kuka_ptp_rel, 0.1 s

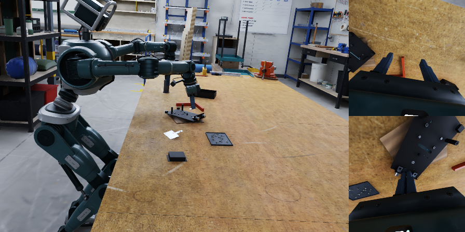R joints 96 15 -98 73 -90 74 -124, 575 -26 85, 22 10 -97, -6 99 8, 3. L joints 103 58 -93 106 -81 95 -132, 440 270 142, 0 0 -100, 0 100 0, 72. Torso joints 264. Base. Camera 430 -1579 511, 3 95 -30, 100 -1 6

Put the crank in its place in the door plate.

R: PTP_REL {A1 -0.61, A2 -1.31, A3 -0.08, A4 -1.20, A5 -0.42, A6 -0.69, A7 -0.64}
R: GRIP(0.4)
